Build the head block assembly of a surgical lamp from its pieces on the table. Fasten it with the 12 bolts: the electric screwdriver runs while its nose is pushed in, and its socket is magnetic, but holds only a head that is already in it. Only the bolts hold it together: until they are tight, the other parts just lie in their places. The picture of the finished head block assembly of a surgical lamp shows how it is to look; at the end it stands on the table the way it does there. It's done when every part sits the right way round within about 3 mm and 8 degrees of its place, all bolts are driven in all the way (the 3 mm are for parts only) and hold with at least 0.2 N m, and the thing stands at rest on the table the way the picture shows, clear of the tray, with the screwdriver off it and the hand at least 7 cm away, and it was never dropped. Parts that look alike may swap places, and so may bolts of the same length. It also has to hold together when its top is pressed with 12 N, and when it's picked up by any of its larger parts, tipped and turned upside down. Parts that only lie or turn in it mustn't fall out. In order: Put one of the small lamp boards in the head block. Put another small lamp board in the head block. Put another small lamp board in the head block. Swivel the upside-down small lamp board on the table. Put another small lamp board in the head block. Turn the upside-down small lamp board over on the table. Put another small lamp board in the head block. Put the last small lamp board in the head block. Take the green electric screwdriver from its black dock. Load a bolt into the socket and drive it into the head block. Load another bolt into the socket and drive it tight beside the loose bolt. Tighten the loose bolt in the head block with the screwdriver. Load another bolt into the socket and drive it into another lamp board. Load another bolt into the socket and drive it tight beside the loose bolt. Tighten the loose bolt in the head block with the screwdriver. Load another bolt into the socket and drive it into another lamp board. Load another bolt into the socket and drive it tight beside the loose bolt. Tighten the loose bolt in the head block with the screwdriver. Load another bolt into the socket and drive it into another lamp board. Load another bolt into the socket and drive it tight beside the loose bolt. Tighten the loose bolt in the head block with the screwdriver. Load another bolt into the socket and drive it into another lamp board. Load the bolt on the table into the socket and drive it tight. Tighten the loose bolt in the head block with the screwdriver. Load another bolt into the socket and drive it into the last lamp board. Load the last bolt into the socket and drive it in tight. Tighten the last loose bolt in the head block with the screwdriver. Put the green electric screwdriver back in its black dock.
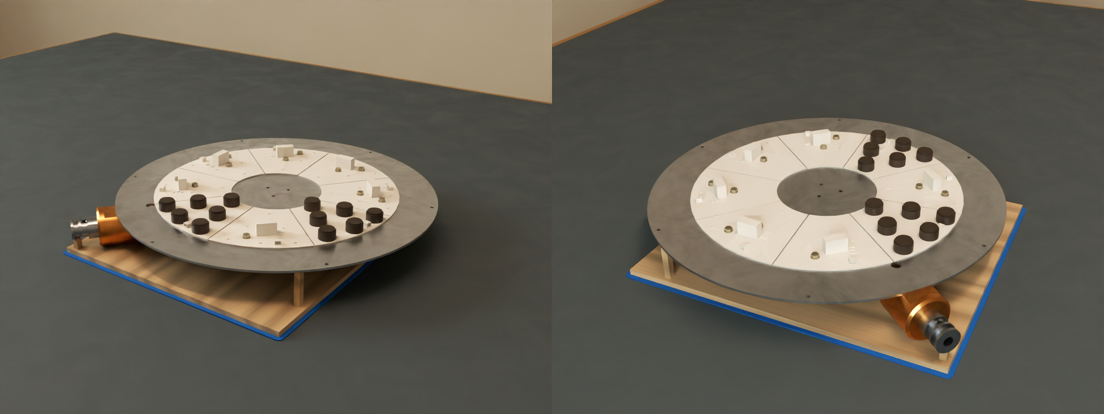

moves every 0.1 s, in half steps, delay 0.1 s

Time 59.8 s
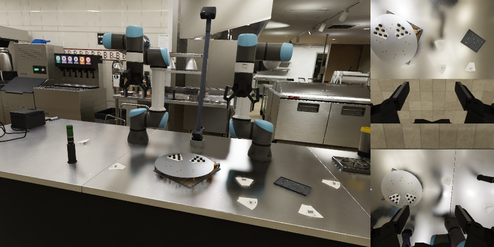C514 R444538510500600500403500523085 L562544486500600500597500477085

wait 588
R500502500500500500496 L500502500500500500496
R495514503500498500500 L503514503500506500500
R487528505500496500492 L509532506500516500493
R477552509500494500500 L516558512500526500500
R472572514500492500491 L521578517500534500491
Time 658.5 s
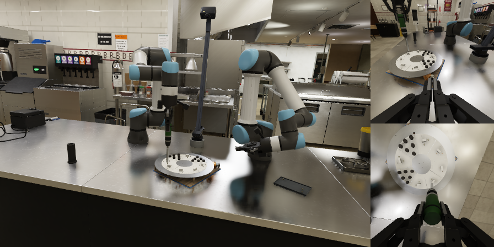C514 R484573510500600499498499400030 L575600523409530530532500595002

hold
hold
hold
hold
hold
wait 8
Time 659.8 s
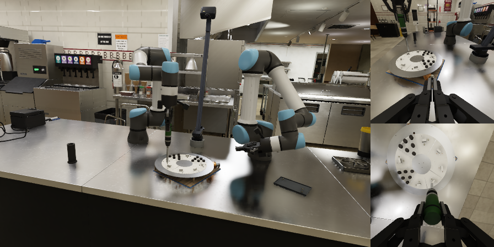C514 R484573510500600499498499400030 L575600523409530530532500595002

hold
hold
hold
hold
hold
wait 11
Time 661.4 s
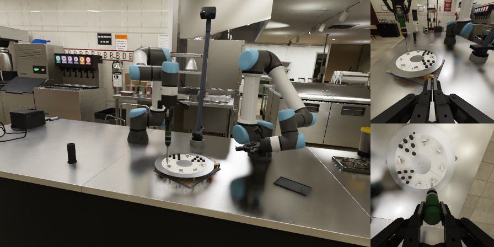C514 R484573510500600499498499400030 L575600523409530530532500595002

hold
hold
hold
hold
hold
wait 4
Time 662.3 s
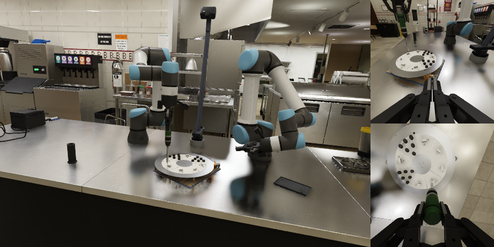C514 R484573510500600499498499400030 L575600523409530530532500595002

hold
hold
hold
hold
hold
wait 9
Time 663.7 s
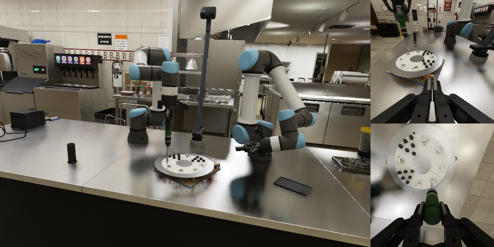C514 R484573510500600499498499400030 L575600523409530530532500595002

hold
hold
hold
hold
hold
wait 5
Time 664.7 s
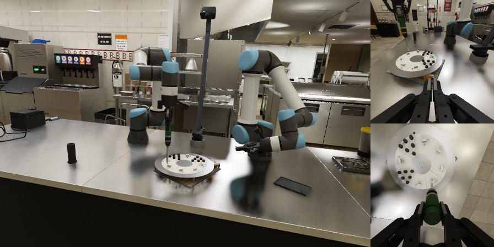C514 R484573510500600499498499400030 L575600523409530530532500595002

hold
hold
hold
hold
hold
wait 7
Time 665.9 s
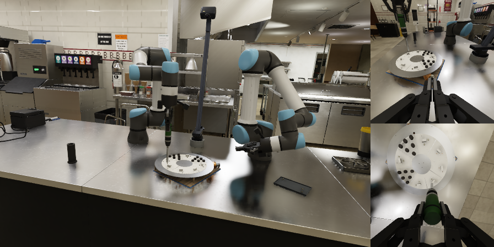C514 R484573510500600499498499400030 L575600523409530530532500595002

hold
hold
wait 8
R500500500
R496506499
R492512500
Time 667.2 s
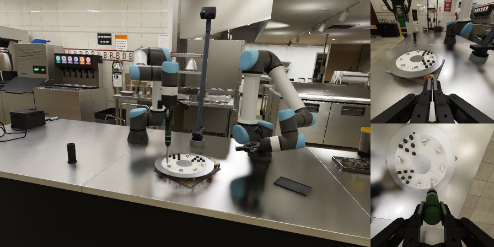C514 R484573510500600499498499400030 L575600523409530530532500595002

R492514500
R496508499
R500506500
R500506500
hold
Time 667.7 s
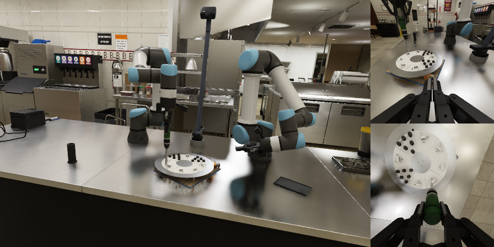C514 R483576510500600499498499400030 L575600523409530530532500595002

hold
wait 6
R500500502
hold
R498500502
R497498497
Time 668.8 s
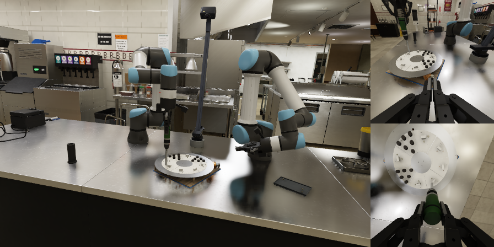C514 R483577510500600499498499400030 L575600523409530530532500595002

R499498496
R503498497
R506498501500500502500
R503498505
R499498506
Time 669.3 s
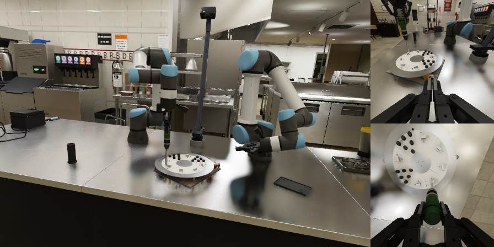C514 R483577510499600499498499400030 L575600523409530530532500595002

R496498501
R497500497 L498500500
R499500496
R502498498
hold
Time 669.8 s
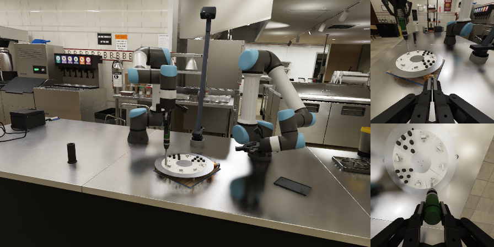C514 R483577510500600499498499400030 L575600523409530530532500595002

hold
R498500500
hold
hold
hold
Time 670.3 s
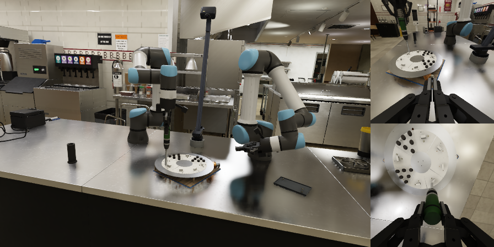C514 R483577510500600499498499400030 L575600523409530530532500595002

hold
hold
hold
hold
R500500500
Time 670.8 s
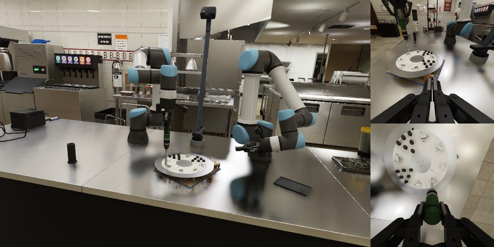C514 R483577510500600499498499400030 L575600523409530530532500595002

hold
R500502502
R500502502
R502502500
R502500498
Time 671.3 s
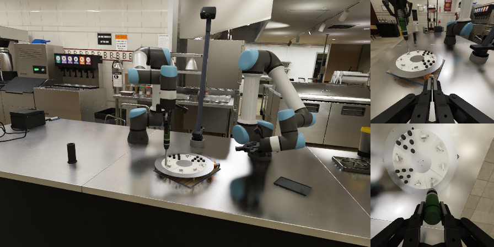C514 R483578510499600499498499400030 L575600523409530530532500595002

R504500499
R502500502
R499500504
R496500501
R494498499
